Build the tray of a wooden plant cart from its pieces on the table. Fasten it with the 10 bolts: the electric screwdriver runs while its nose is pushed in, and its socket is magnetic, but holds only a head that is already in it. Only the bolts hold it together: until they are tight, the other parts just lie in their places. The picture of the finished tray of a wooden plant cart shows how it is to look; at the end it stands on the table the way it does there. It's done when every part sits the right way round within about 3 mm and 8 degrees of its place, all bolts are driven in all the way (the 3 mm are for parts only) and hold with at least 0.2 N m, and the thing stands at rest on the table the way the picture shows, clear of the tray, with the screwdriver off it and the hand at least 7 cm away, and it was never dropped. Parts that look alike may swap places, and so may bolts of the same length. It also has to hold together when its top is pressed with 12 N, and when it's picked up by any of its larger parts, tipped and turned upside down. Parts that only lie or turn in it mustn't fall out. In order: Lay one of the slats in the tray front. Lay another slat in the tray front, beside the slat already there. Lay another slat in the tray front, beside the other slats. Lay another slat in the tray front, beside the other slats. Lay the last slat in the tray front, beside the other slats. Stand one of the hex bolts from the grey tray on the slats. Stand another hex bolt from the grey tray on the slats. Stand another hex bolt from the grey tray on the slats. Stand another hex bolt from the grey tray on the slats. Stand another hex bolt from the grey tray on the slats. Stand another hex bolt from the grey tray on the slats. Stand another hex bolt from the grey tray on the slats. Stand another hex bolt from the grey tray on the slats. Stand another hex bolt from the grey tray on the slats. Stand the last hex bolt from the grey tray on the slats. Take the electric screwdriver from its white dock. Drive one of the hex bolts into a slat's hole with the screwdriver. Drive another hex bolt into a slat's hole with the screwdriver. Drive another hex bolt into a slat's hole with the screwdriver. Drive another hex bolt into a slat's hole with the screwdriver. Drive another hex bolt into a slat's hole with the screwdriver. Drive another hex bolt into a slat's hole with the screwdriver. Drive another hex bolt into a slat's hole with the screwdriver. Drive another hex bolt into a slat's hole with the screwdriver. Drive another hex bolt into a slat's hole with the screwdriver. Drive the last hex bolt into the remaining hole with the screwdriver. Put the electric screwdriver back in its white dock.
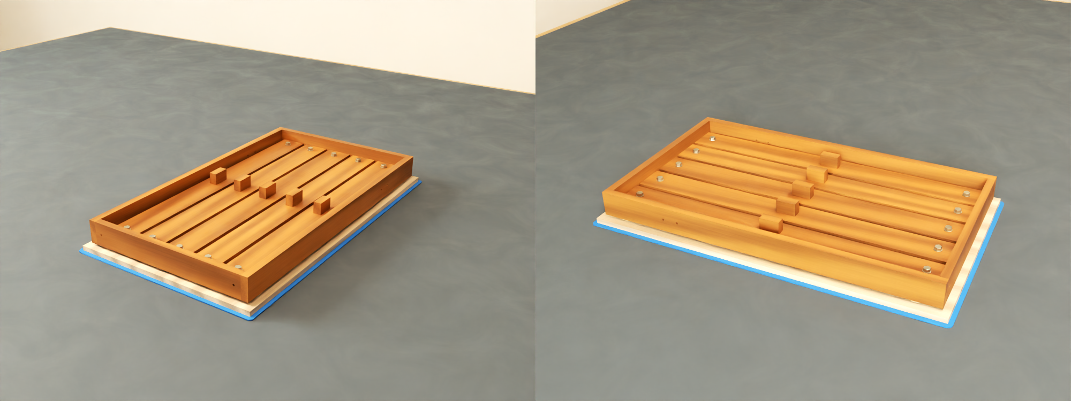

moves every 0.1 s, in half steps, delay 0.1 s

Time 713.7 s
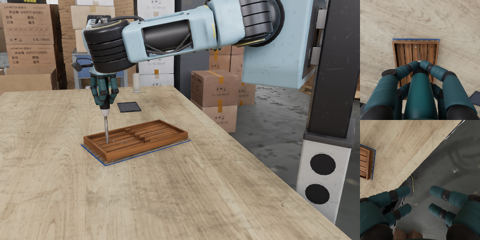C519 R537536574500600500550499587031t519477609i519523609m481523609r481477609e609503577 L442565477500600500438500579000t520507629i519490631m481495629r481507631e466516405

L502502499500572500500
L502502499500590500500
L500502500500598500500
L502502499502594499500
L502500499502580499500
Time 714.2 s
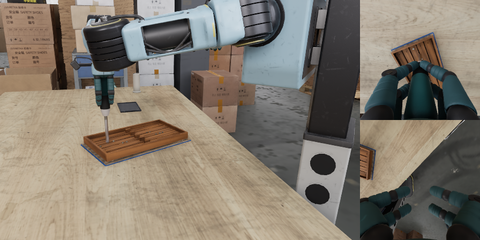C519 R537536574500600501549499587031t519477609i519523609m481523609r481477609e609503577 L442565477499600500478500598000t520507629i519490631m481495629r481507631e466516404

hold
L502500499500514500500
L500500497500474500500
L500500497500438500500
L500500497501414502500
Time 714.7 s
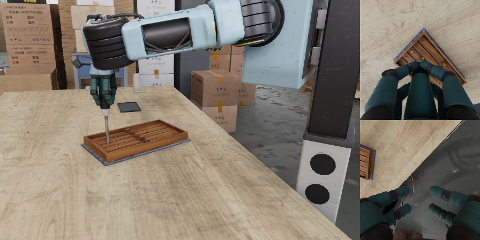C519 R537536574500600500550499587031t519477609i519523609m481523609r481477609e609503577 L443565477500600500508500600000t520507629i519490631m481495629r481507631e466515404

L500502497501402502500
L500500497501406502500
L502498499500416500500e500498503
L502496499500438500500
hold
